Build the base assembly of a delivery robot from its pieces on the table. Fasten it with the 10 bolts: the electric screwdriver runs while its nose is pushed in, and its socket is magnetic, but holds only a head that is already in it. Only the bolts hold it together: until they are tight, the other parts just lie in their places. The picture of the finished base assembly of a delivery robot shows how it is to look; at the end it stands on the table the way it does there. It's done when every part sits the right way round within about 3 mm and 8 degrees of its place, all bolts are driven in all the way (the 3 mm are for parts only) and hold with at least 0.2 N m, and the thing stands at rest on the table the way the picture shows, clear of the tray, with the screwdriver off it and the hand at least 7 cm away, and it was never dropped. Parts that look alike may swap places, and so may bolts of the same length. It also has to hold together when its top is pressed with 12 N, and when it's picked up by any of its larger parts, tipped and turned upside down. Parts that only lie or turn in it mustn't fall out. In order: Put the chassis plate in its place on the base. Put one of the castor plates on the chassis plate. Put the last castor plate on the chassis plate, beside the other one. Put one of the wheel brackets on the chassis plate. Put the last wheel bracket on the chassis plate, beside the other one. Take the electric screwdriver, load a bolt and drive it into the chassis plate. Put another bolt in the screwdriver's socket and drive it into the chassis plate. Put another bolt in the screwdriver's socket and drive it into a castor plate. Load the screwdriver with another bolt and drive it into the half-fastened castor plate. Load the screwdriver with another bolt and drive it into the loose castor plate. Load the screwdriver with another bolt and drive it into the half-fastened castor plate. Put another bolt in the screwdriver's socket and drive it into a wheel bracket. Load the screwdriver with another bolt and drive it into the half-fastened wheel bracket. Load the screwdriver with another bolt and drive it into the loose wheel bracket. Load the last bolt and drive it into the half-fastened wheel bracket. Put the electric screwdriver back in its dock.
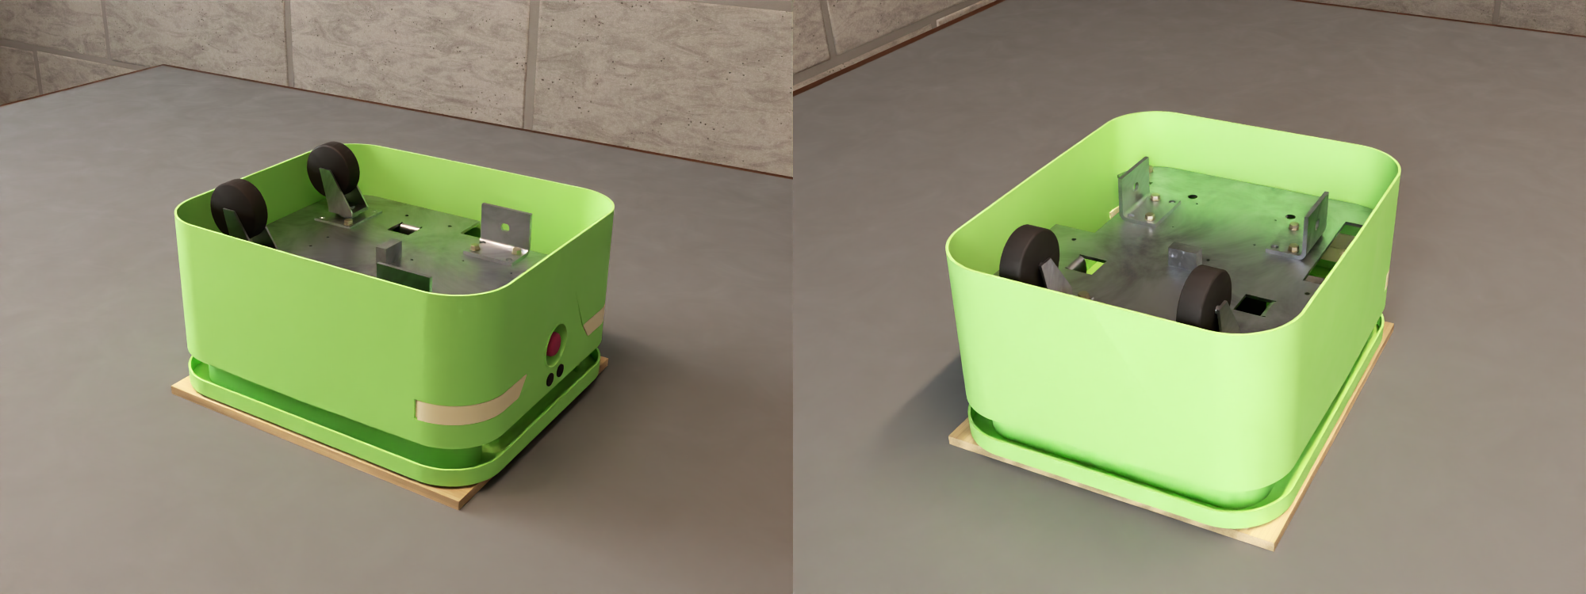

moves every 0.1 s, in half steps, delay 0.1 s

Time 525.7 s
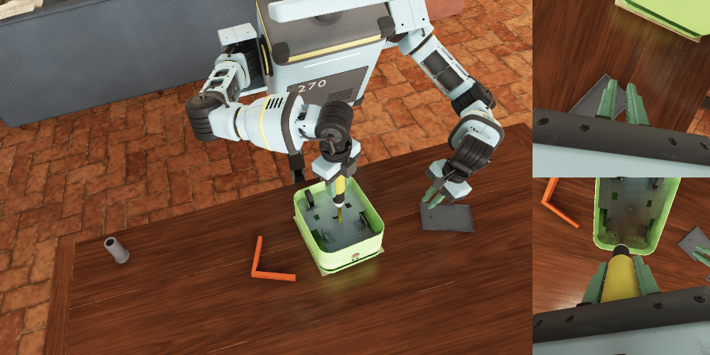C550 R517701393502600500573499569036e446657422 L587753415470596498455488588014e632722484

R497556499 L543548528507470462500
R501534502 L532550521502480474500
R501516502 L518546515
L506536506501498497500
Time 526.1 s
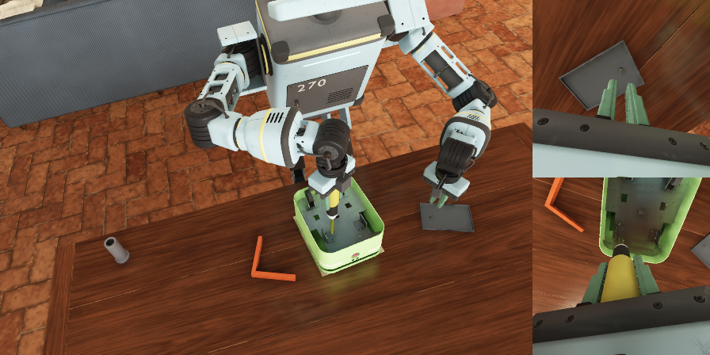C550 R515711392500600500573501569036e444662422 L596762420499600500434499575014e633723487

L503518501
L500506500
hold
hold
